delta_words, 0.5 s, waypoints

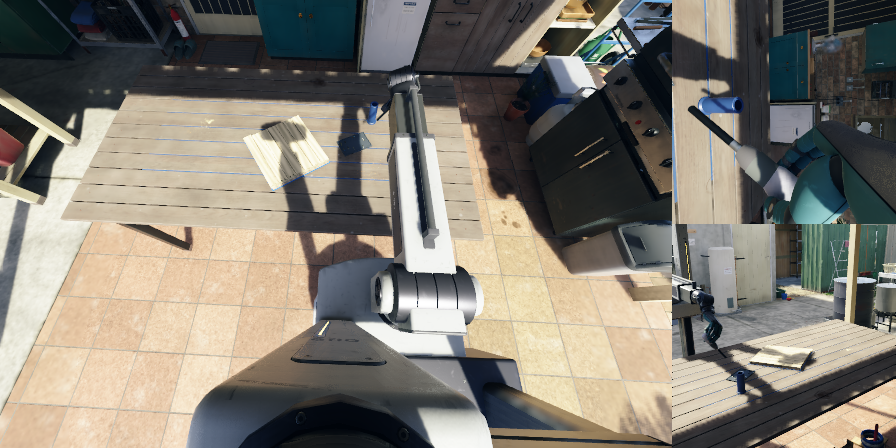R 267 627 789, 62 74 26, -39 1 92, 26, tips 15 26 122, 21 69 122, 6 66 124, -12 64 119, -27 66 108. Base. Camera 884, 0 93 36, 100 0 0

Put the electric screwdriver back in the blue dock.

R left 40 up 32 away 62 tipaway 6 ccw 7 tipright 20 close 15t501540480i499488497m499473486r500495499l500500500 B500500500
